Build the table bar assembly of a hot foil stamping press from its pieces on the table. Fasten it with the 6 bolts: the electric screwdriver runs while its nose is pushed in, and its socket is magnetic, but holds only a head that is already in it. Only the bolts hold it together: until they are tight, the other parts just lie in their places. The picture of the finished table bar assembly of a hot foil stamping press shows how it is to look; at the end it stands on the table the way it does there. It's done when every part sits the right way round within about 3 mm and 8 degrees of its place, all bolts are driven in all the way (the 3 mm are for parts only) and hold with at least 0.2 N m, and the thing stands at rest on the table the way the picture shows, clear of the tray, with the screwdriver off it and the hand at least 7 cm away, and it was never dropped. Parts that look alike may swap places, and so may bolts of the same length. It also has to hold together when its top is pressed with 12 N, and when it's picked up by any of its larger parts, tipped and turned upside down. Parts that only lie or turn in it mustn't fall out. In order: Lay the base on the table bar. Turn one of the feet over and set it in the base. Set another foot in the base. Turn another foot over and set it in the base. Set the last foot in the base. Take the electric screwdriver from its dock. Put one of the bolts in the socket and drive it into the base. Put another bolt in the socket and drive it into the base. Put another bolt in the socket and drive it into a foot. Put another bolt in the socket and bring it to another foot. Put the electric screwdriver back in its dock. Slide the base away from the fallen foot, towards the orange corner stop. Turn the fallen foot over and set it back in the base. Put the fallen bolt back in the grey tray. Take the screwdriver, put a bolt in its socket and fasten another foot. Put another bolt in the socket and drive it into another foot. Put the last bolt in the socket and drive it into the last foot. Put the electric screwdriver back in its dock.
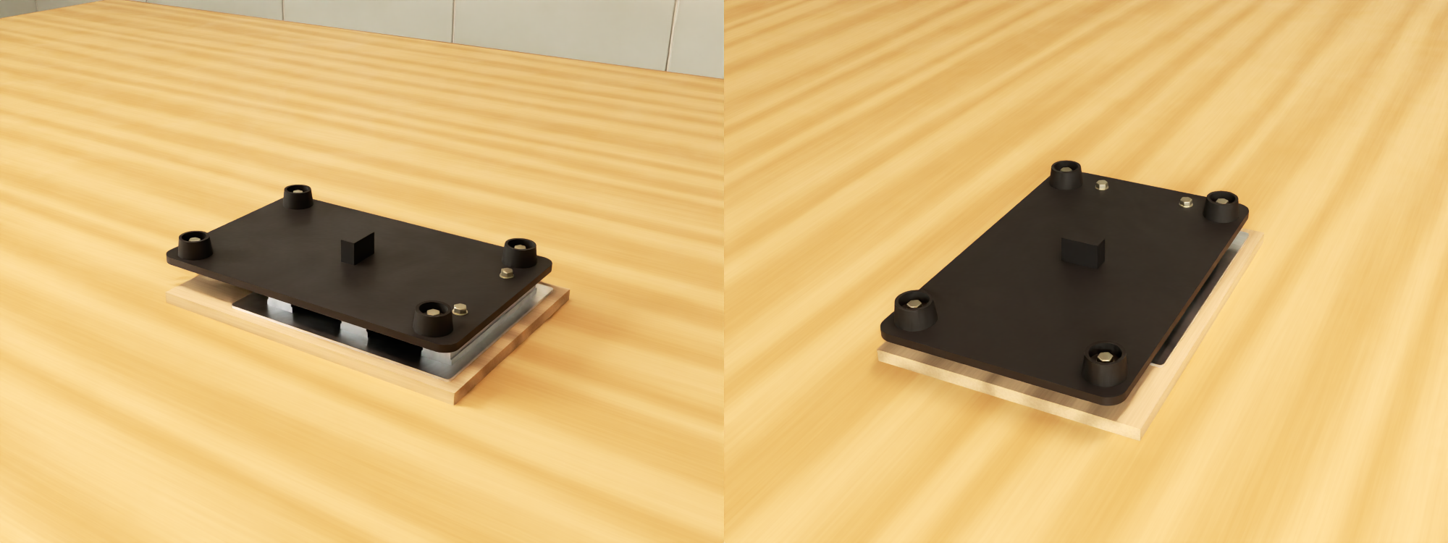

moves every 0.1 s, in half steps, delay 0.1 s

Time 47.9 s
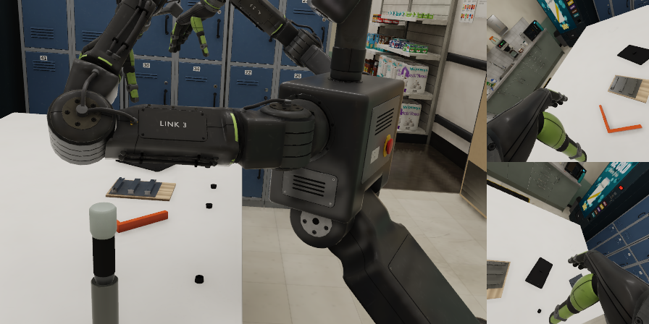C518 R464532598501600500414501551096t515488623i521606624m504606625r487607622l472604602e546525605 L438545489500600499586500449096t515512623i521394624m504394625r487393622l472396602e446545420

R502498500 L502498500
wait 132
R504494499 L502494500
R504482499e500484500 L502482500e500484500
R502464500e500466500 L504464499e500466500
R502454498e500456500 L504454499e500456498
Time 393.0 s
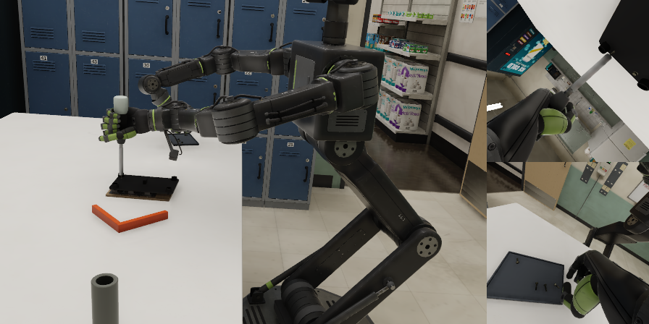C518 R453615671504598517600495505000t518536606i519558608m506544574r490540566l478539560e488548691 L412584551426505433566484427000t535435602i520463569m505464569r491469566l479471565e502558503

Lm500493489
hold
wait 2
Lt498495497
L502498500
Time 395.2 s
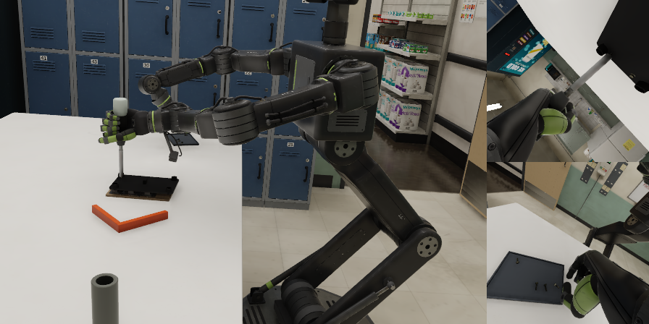C518 R453615671504598517600495505000t518536606i519558608m506544574r490540566l478539560e487548691 L412585551426506433566484426000t535435602i520463569m506464569r491469566l479471565e502559503

L508498499
L504498501
L500498500l499488482
L500496500
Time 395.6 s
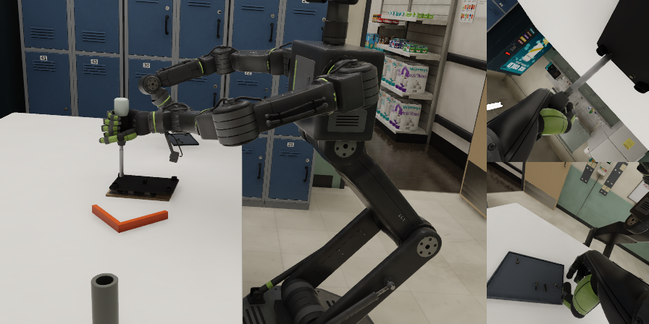C518 R453615671504598517600495505000t518536606i519558608m506544574r490540566l478539560e488548691 L412585551426505433566484427000t535435602i520463569m505464569r491469566l479471565e502560503

hold
hold
hold
Lm500493488
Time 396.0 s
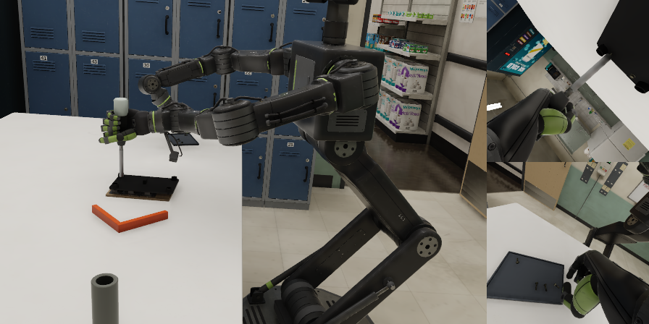C518 R453615671504598517600495505000t518536606i519558608m506544574r490540566l478539560e488548691 L412585551426505433566484427000t535435602i520463569m505464569r491469566l479471565e502559503

hold
Lt499495497e548642521
L502498498
L504504487
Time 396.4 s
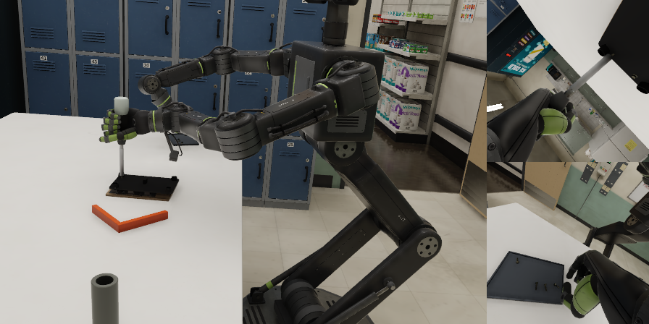C518 R453615671504598518600495505000t518536606i519558608m506544574r490540566l478539560e488548691 L412585553426505433565484426000t535435602i520463569m505464569r491469566l479471564e504567504

L503504493498498502500r499489484
L501504496496500503500
L501506496
L501506496496500503500m501493489
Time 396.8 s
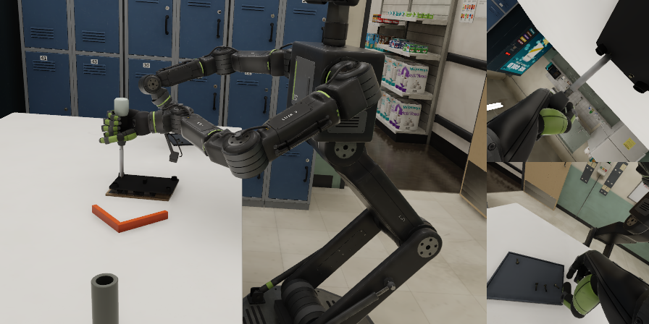C518 R453615671504598517600495505000t518536606i519558608m506544574r490540566l478539560e488548691 L412586552426505433566485427000t535434602i520462568m505464568r491469566l479471564e509578506

L501506496
L501508496
hold
L501506494t498496497
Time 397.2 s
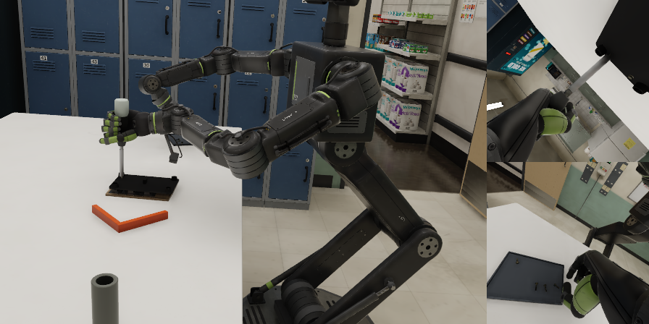C518 R453615671504598517600495505000t518536606i519558608m506544574r490540566l478539560e487548691 L412586552426505433566485427000t535434602i520462568m506464569r491469566l479471564e509578506

hold
L501506494m500493489l498489483
hold
hold
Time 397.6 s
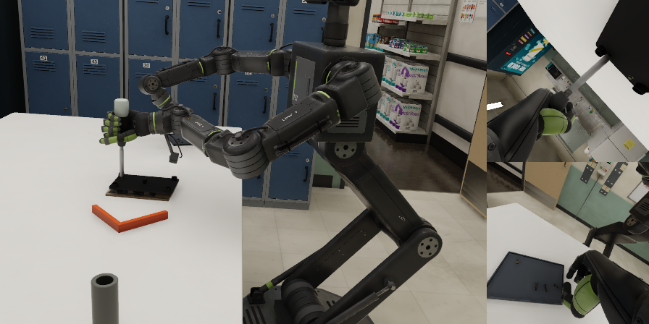C518 R453615671504598517600495505000t518536606i519558608m506544574r490540566l478539560e487548691 L412586552426505433566485427000t535434601i520463568m506464569r491469566l479471564e509578506

L501508494
hold
hold
Lt499496498m499492489
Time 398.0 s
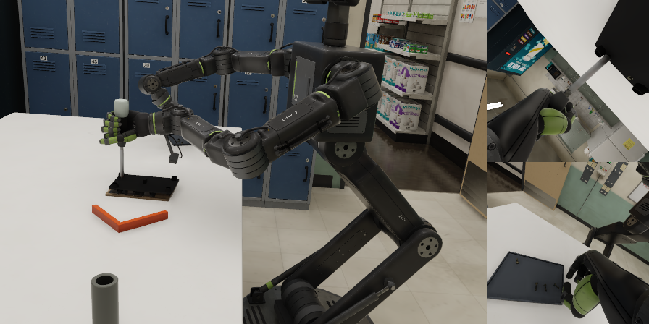C518 R453615671504598517600495505000t518536606i519558608m506544574r490540566l478539560e487548691 L412586552426505433566485427000t535434601i520463568m506464569r491469566l479471564e509578506

Ll499488483
hold
L501508494
hold
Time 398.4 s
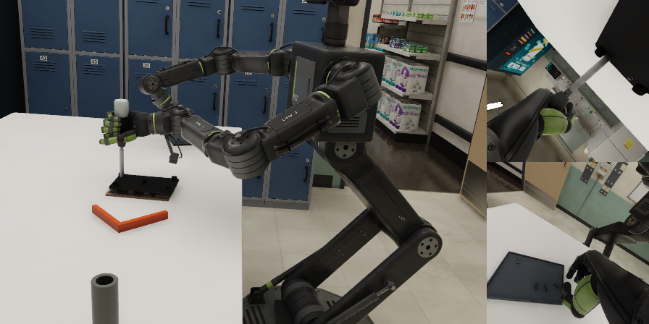C518 R453615671504598517600495505000t518536606i519558608m506544574r490540566l478539560e487548691 L412586552426505433566485427000t535435602i520462568m505464568r491469566l479471564e509578506

hold
Li501492488
hold
Lm500493489
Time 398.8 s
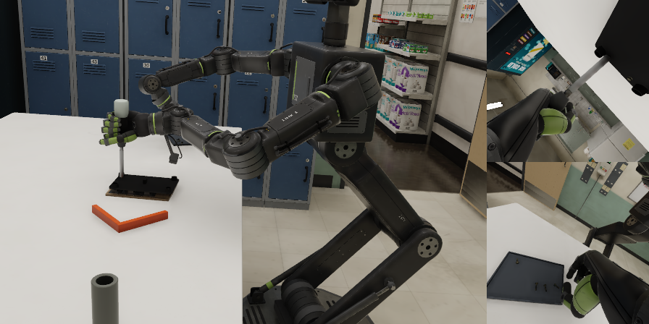C518 R453615671504598517600495505000t518536606i519558608m506544574r490540566l478539560e487548691 L412587552426505433566485427000t535435602i520462568m505464568r491469566l479471564e509578506

hold
L503508493t498496498
hold
Li502492488m501492490
